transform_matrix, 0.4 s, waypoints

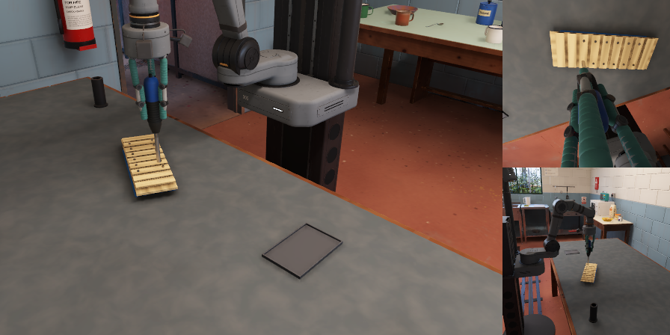R 517 31 186, 0 0 -100, 36 -93 0, 34. Base. Camera 1081 915 612, -62 -61 -49, -71 71 1
matrix: 0.931 0.365 -0.001 0.517 0.365 -0.931 0.003 0.031 0.000 -0.003 -1.000 0.186; gripper: 0.034
base: 0.000 0.000 0.000

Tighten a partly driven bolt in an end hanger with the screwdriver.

matrix: 0.991 0.135 0.001 0.509 0.135 -0.991 0.004 0.034 0.002 -0.004 -1.000 0.180; gripper: 0.020
